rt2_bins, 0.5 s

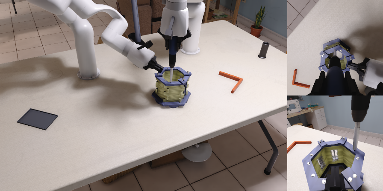R 378 -67 916, 73 58 -36, 59 -80 -11, 0. L 484 -59 1085, 0 1 -100, -68 -73 0, 34. Camera 1307 -566 1572, -72 33 -62, 42 91 0

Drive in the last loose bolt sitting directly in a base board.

0 128 128 128 128 128 128 254 128 128 126 128 128 128 254
